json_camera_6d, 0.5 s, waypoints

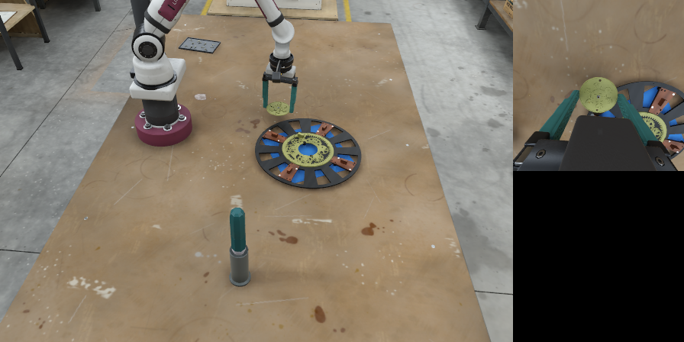R 69 -203 1296, -1 71 70, 96 21 -20, 74. Camera 1563, 0 -72 -69
{"arm": {"position": [0.069, -0.203, 1.296], "rotation": [0.292, -0.671, 0.682, 0.956, 0.214, -0.199], "gripper": 0.074}}

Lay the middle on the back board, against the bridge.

{"arm": {"position": [0.128, -0.124, 1.216], "rotation": [-0.095, -0.687, 0.720, 0.995, -0.058, 0.075], "gripper": 0.064}}
